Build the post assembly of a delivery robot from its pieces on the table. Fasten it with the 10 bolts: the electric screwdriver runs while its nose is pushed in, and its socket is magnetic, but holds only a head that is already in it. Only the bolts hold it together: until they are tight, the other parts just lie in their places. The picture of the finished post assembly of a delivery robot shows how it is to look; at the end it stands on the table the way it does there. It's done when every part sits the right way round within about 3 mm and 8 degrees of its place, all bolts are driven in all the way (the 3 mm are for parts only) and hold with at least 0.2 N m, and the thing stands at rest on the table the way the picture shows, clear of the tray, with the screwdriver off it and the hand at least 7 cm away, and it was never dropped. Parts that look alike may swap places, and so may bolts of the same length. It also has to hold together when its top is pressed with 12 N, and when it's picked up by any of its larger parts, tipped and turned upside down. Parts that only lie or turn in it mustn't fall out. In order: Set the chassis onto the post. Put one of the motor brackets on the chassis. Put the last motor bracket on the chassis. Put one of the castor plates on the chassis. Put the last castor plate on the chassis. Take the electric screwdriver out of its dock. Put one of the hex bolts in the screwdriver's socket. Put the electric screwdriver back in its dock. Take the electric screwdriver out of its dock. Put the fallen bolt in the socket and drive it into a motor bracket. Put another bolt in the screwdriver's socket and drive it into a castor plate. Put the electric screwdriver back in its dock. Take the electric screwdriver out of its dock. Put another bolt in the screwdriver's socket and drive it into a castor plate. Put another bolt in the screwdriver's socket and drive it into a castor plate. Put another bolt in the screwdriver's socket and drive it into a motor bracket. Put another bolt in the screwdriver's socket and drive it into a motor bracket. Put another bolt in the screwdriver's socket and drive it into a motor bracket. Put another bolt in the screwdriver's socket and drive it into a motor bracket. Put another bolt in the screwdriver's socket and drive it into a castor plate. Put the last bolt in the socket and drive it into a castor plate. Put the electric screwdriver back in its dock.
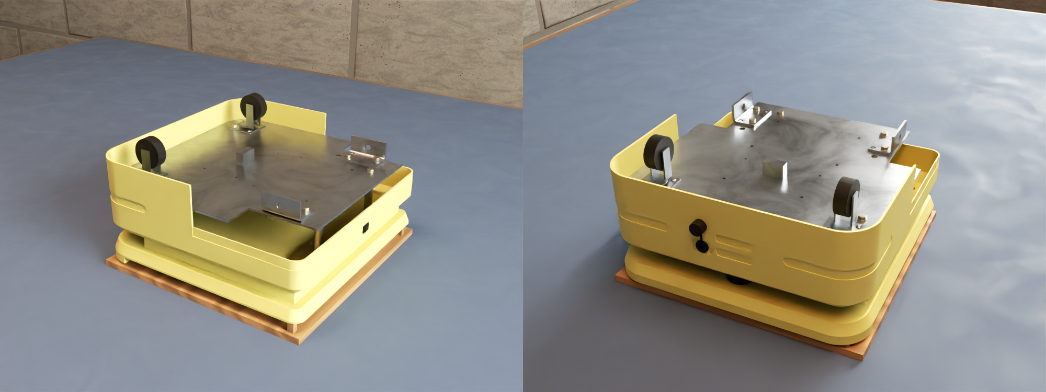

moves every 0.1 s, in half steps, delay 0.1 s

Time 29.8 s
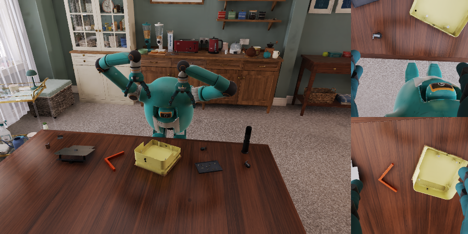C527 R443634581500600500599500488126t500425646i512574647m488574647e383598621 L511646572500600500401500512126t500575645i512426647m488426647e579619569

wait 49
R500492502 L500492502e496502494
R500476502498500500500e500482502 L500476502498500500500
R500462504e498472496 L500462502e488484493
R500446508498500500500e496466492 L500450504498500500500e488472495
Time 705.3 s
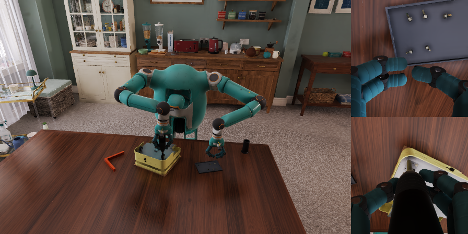C527 R484684515497600501400497501021t500480646i512520646m488518647e425625558 L563720539500600500400500498005t500511629i512489630m488489630e627642571

hold
hold
hold
hold
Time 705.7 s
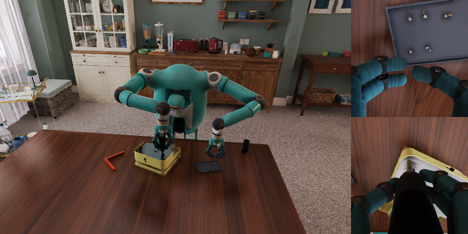C527 R484684515497600501400497501021t500480646i512520646m488518647e425625558 L563720539500600500400500498005t500511629i512489630m488489630e627642571

hold
hold
hold
hold
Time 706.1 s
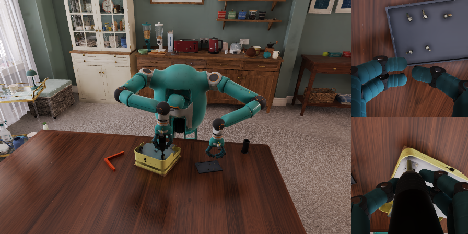C527 R483684515497600501400497501021t500480646i512520646m488518647e425625558 L563720539500600500400500498005t500511629i512489630m488489630e627642571

hold
hold
hold
hold
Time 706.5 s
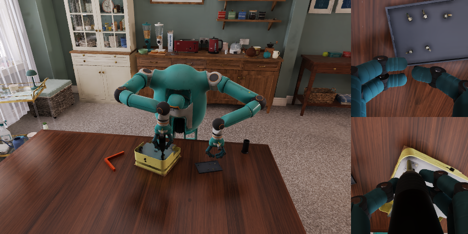C527 R484684515497600501400497501021t500480646i512520646m488518647e425625558 L563720539500600500400500498005t500511629i512489630m488489630e627642571

hold
hold
hold
hold
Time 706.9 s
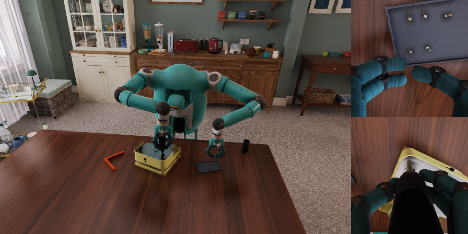C527 R484684515497600501400497501021t500480646i512520646m488518647e425625558 L563720539500600500400500498005t500511629i512489630m488489630e627642571

hold
hold
hold
hold
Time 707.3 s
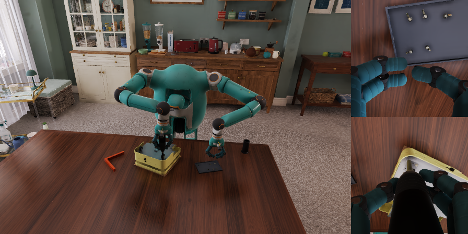C527 R484684515497600501400497501021t500480646i512520646m488518647e425625558 L563720539500600500400500498005t500511629i512489630m488489630e627642571

hold
hold
hold
hold
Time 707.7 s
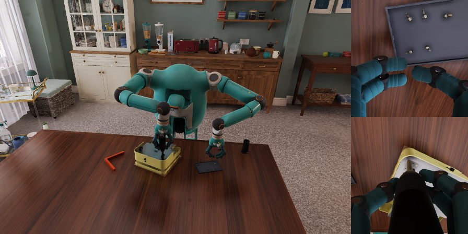C527 R483684515497600501400497501021t500480646i512520646m488518647e425625558 L563720539500600500400500498005t500511629i512489630m488489630e627642571

hold
hold
hold
hold
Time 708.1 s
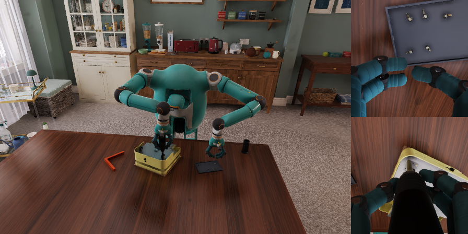C527 R484684515497600501400497501021t500480646i512520646m488518647e425625558 L563720539500600500400500498005t500511629i512489630m488489630e627642571

hold
hold
hold
hold
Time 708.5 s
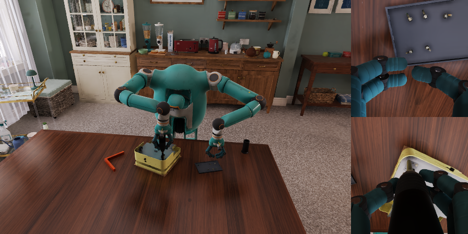C527 R484684515497600501400497501021t500480646i512520646m488518647e425625558 L563720539500600500400500498005t500511629i512489630m488489630e627642571

hold
Rm500478490
hold
hold
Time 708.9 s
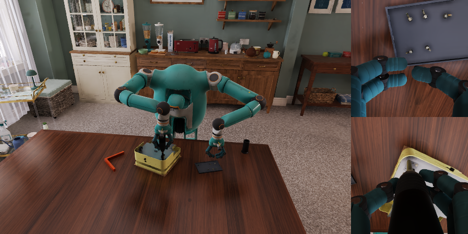C527 R484684515497600501400497501021t500480646i512520646m488518646e425625558 L563720539500600500400500498005t500511629i512489630m488489630e627642571

hold
hold
hold
hold
